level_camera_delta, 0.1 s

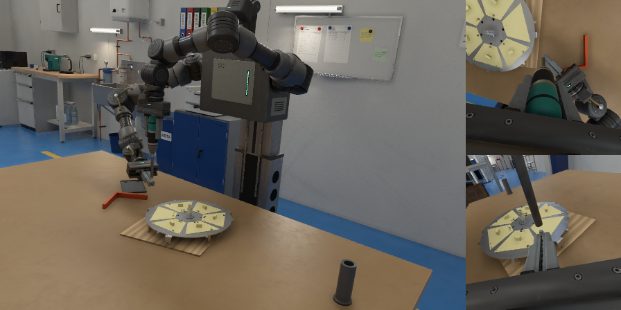R -267 486 1307, 51 24 -83, -85 0 -53, 2. L -260 301 1298, -1 100 0, -89 -1 46, 36. Base. Camera 1353, 2 26 96, 100 -7 0

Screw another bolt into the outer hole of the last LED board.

R500491500500500500498 L500499500500477500464 B500500500
